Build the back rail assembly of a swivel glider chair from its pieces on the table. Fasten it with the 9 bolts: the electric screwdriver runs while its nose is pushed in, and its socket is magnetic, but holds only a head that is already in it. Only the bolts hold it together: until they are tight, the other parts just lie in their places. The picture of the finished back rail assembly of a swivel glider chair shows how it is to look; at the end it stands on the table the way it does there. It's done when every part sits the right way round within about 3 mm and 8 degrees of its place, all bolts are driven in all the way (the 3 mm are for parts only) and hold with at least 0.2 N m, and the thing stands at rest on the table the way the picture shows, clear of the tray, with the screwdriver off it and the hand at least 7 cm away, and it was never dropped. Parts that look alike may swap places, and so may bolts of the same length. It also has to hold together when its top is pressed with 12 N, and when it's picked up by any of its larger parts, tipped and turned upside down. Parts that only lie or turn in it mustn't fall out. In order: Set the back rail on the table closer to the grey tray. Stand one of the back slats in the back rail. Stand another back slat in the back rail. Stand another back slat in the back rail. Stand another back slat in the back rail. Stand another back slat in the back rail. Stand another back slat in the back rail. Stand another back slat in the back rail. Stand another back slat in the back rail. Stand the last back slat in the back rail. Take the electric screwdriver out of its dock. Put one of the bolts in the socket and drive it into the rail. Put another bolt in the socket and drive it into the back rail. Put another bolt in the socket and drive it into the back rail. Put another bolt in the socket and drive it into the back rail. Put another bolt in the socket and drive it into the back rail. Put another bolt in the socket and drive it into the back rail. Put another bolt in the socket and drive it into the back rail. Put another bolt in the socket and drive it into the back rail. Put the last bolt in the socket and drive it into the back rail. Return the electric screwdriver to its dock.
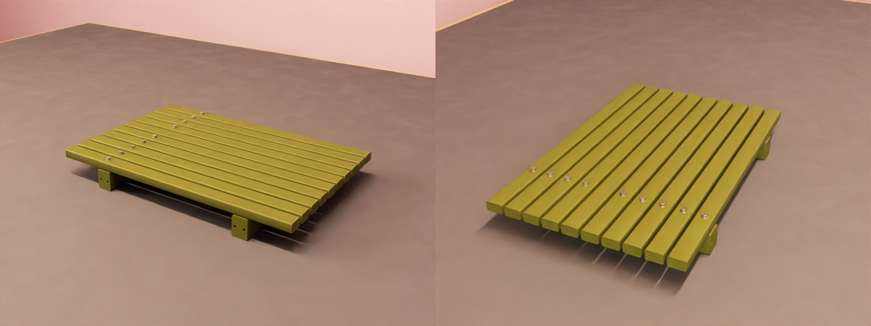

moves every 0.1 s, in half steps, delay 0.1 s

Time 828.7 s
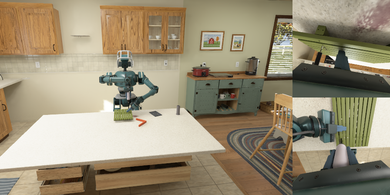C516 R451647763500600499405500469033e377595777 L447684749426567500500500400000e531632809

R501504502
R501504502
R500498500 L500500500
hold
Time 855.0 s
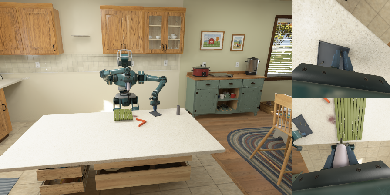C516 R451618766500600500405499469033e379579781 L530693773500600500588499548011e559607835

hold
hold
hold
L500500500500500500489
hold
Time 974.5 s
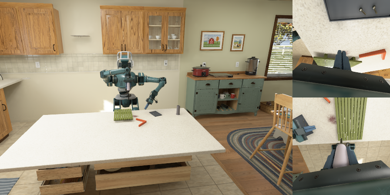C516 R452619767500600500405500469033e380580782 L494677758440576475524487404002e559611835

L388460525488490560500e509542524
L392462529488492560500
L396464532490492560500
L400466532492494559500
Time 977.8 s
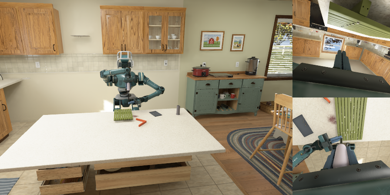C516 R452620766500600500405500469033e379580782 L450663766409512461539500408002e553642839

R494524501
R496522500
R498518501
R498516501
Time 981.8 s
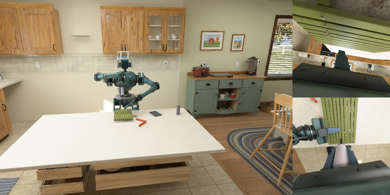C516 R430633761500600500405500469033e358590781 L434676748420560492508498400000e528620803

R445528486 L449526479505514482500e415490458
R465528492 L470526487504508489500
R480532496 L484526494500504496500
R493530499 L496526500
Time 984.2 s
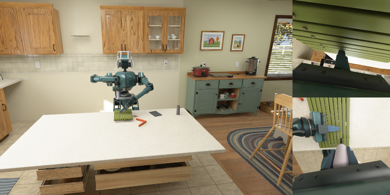C516 R421644759500600500405500469033e350594783 L426684746426567500500500400000e515621798

hold
hold
hold
hold
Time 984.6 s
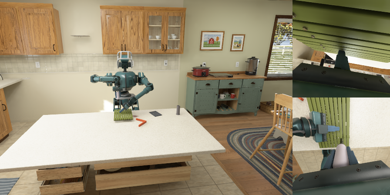C516 R421644759500600500405500469033e350594783 L426684746426567500500500400000e515621798

hold
R498502501
R498506501
R498510501
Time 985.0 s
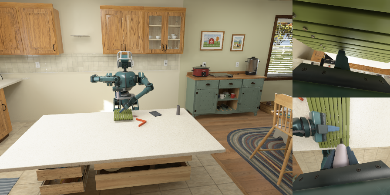C516 R421645759500600500405500469033e350594783 L426684746426567500500500400000e515621798

R501510502
R501510502
R501506502500498500500
R500506500
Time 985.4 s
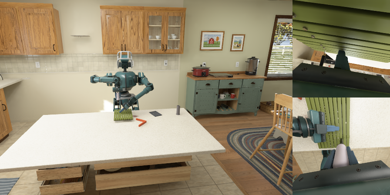C516 R421647759500600500405500469033e350595782 L426684746426567500500500400000e515621798

R500506500
R500506500
R500498500 L500500500500500500500
hold
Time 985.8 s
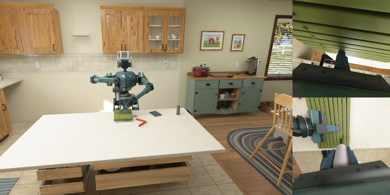C516 R421647759500600500405500468033e350596782 L426684746426567500500500400000e515621798

hold
hold
hold
hold
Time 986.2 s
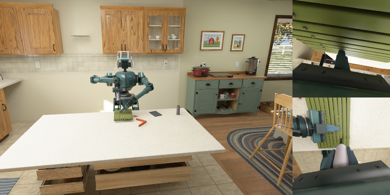C516 R421647759500600500405500468033e350596782 L426684746426567500500500400000e515621798

hold
R499500498
R501500497
hold
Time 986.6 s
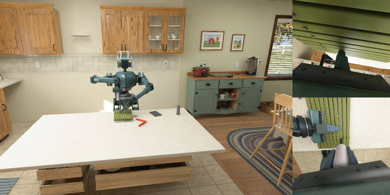C516 R421647759500600500405500468033e350596782 L426684746426567500500500400000e515621798

R501500502498500501500
R500500504
R498500505
R495500502
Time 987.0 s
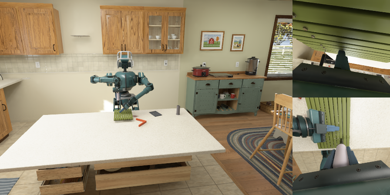C516 R421647759500600499405499468033e349596782 L426684746426567500500500400000e515621798

R495500498
hold
R501502497
R502500499
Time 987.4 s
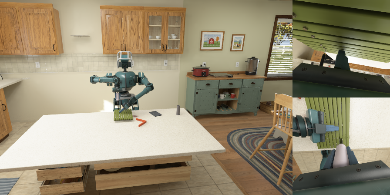C516 R421647759500600499405500468033e349596783 L426684746426567500500500400000e515621798

R503500501
hold
hold
hold
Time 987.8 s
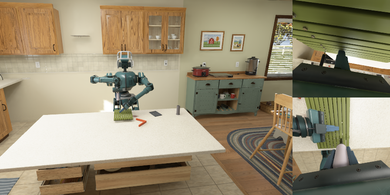C516 R421647759499600499405499469033e349596782 L426684746426567500500500400000e515621798

hold
hold
hold
R503498501
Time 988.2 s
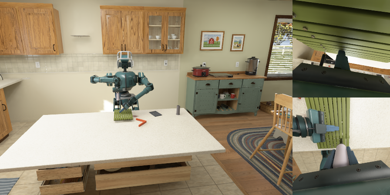C516 R421647759499600499405499468033e350596782 L426684746426567500500500400000e515621798

R504496500
hold
R502500499
R500502500
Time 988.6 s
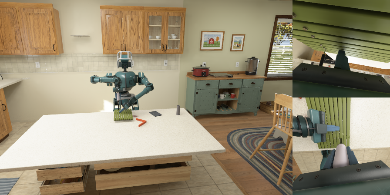C516 R422647759500600499405499468033e350596782 L426684746426567500500500400000e515621798

hold
R500498500
hold
hold
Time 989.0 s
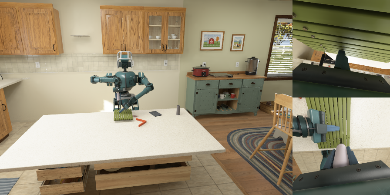C516 R422647759500600499405499468033e350596782 L426684746426567500500500400000e515621798

hold
hold
hold
hold
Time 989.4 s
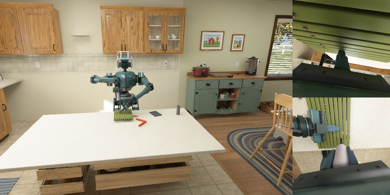C516 R422647759500600499405499468033e350596782 L426684746426567500500500400000e515621798

R500500500
R502500499
hold
R501500502
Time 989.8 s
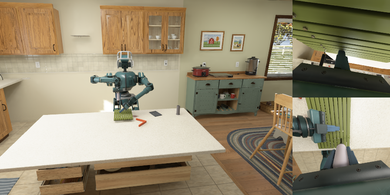C516 R422647759499600499405499468033e350596782 L426684746426567500500500400000e515621798

R497500503
R495500504
R494500501
hold
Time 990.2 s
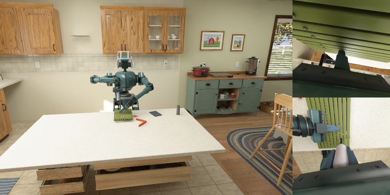C516 R421647760500600499405500468033e349596783 L426684746426567500500500400000e515621798

R498500496
R501500497
hold
R502500499
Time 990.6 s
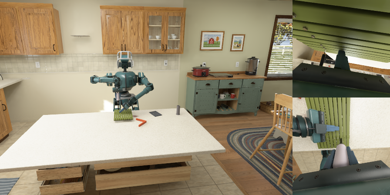C516 R421647759500600500405499468033e350596782 L426684746426567500500500400000e515621798

hold
hold
hold
hold
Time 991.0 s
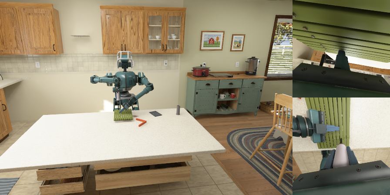C516 R421647759499600500405499468033e350596782 L426684746426567500500500400000e515621798

hold
hold
hold
R502494499
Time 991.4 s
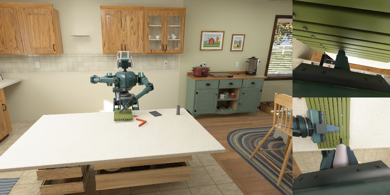C516 R421647759499600500405499468033e350596782 L426684746426567500500500400000e515621798

R502486499
R501480502
R499482503
R498488501
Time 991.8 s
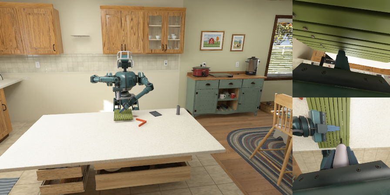C516 R421644759500600499405499468033e350595783 L426684746426567500500500400000e515621798

R500494500
hold
hold
hold
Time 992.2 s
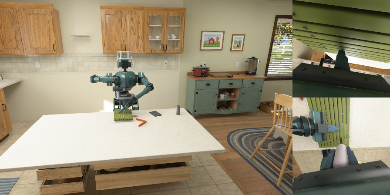C516 R421644759500600499405499469033e350594783 L426684746426567500500500400000e515621798

hold
hold
hold
hold
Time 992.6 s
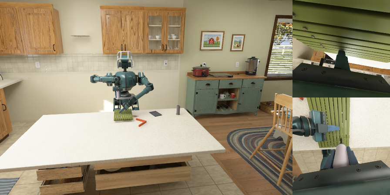C516 R421644759500600499405499468033e350594783 L426684746426567500500500400000e515621798

hold
hold
hold
hold
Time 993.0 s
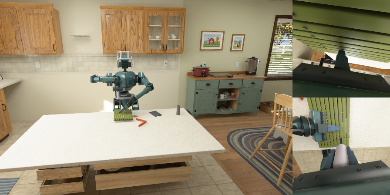C516 R421644759500600499405499468033e350594783 L426684746426567500500500400000e515621798

hold
hold
hold
hold
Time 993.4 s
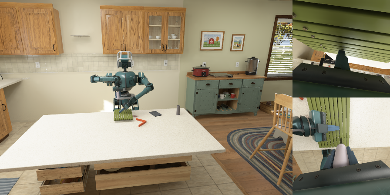C516 R421644759500600499405499468033e350594783 L426684746426567500500500400000e515621798

hold
hold
hold
hold
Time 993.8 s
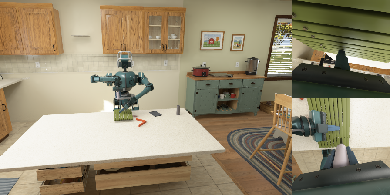C516 R421644759500600499405499468033e350594783 L426684746426567500500500400000e515621798

hold
hold
R500502500
R498506501
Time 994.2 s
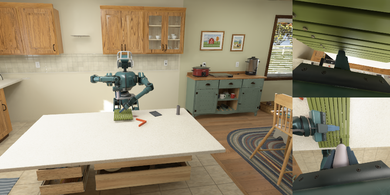C516 R421644759500600499405499468033e350595783 L426684746426567500500500400000e515621798

R497510499
R497508499
R499508498
R502508499
